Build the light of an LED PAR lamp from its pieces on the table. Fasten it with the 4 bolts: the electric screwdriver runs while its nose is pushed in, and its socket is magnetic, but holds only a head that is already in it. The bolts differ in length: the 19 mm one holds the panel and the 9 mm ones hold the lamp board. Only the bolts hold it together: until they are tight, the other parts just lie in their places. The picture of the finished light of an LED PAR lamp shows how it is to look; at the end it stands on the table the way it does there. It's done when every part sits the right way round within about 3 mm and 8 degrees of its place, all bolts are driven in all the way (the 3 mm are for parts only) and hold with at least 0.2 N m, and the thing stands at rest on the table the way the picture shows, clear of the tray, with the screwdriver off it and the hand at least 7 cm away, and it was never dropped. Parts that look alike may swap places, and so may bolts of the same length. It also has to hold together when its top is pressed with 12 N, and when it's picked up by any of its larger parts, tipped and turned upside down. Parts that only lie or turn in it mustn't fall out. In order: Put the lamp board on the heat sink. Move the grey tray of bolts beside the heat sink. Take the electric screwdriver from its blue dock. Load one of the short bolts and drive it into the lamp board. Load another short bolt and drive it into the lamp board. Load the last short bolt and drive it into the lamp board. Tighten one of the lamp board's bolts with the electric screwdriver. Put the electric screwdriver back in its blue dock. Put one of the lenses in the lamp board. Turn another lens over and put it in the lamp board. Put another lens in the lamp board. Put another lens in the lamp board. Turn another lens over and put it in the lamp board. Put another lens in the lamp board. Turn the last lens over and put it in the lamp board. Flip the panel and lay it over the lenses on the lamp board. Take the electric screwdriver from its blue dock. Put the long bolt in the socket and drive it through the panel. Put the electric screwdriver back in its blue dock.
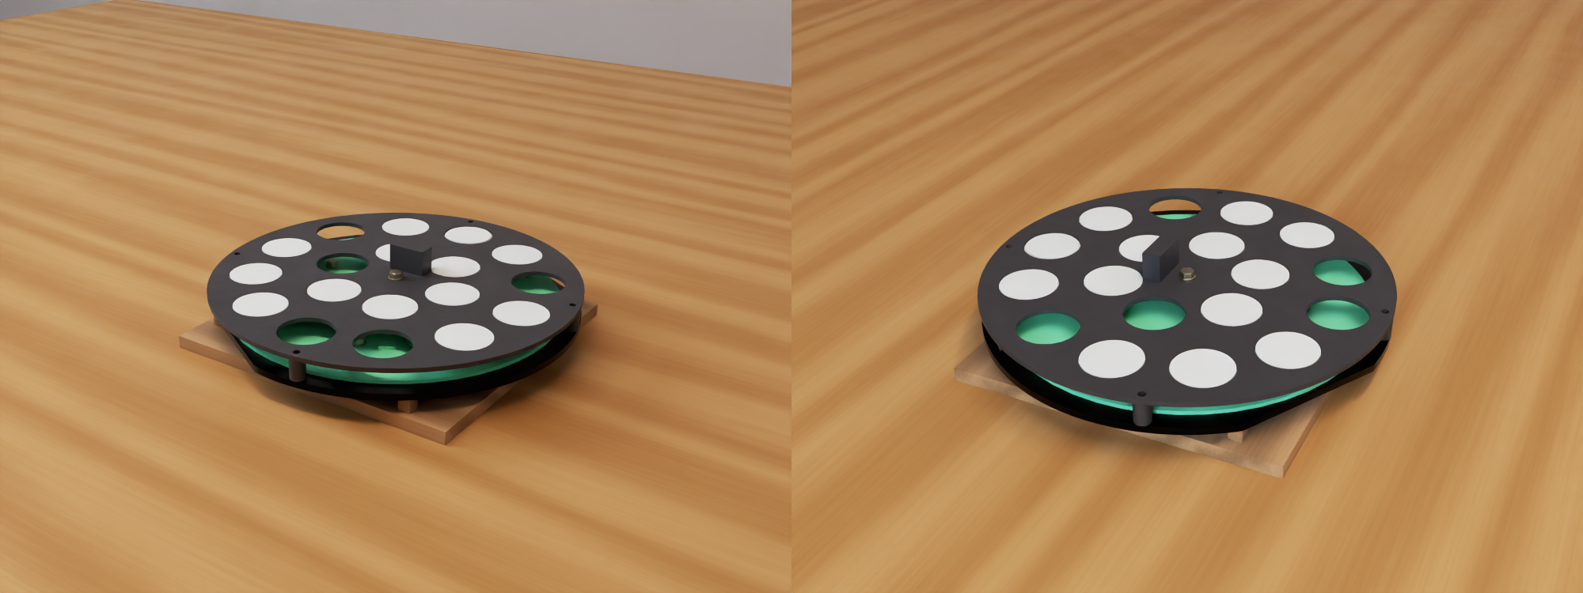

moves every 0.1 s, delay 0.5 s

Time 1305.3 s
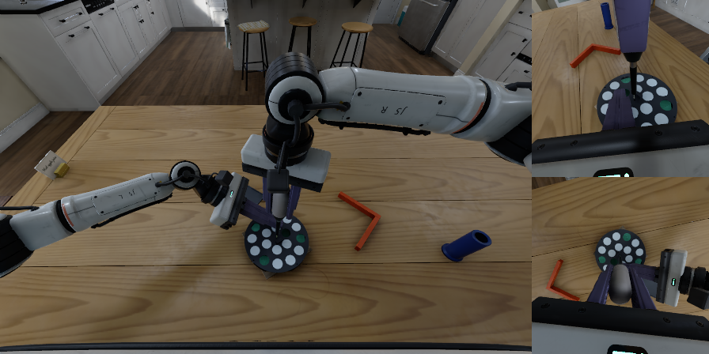C550 R505600301496600499406496533033e582538298 L511623313583554487482504402000e396576274 E500550

hold
hold
hold
hold
hold
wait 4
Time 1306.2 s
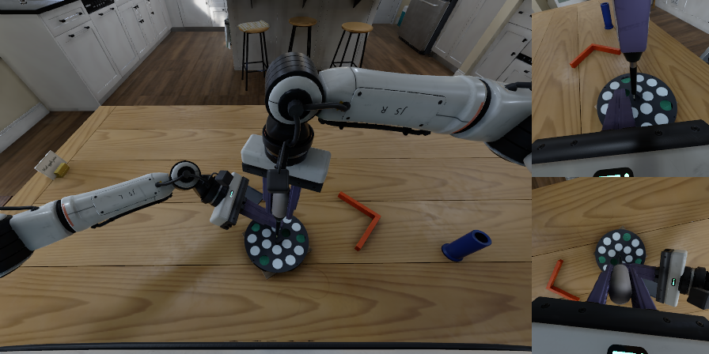C550 R505600301496600499406496533033e582538298 L511623313583554487482504402000e396576274 E500550

hold
hold
hold
hold
hold
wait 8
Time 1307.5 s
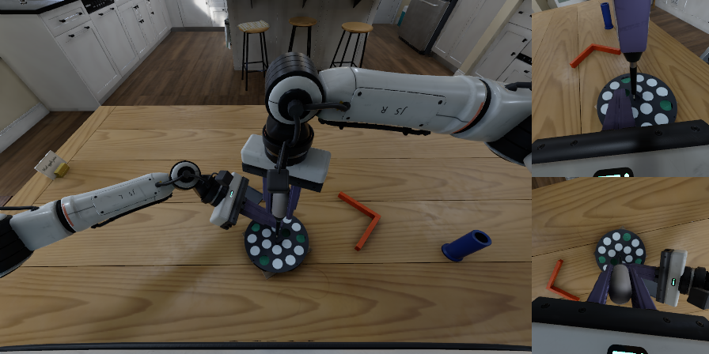C550 R505600301496600499406496533033e582538298 L511623313583554487482504402000e396576274 E500550

hold
hold
hold
hold
hold
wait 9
